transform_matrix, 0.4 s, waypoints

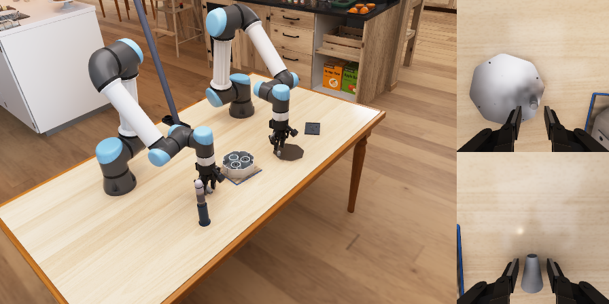R 424 -198 32, -4 0 -100, 0 -100 0, 44. L 498 205 68, 0 -4 -100, -4 -100 4, 36. Camera 1403 -985 1093, -59 56 -58, 72 69 -8
right matrix: 0.999 0.003 -0.039 0.424 0.003 -1.000 -0.004 -0.198 -0.039 0.004 -0.999 0.032; gripper: 0.044
left matrix: 0.999 -0.042 -0.005 0.498 -0.042 -0.998 -0.037 0.205 -0.003 0.037 -0.999 0.068; gripper: 0.036

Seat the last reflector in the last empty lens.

right matrix: 0.886 0.005 -0.463 0.438 0.003 -1.000 -0.005 -0.199 -0.463 0.003 -0.886 0.035
left matrix: 0.999 -0.042 -0.005 0.498 -0.042 -0.998 -0.038 0.205 -0.004 0.038 -0.999 0.067
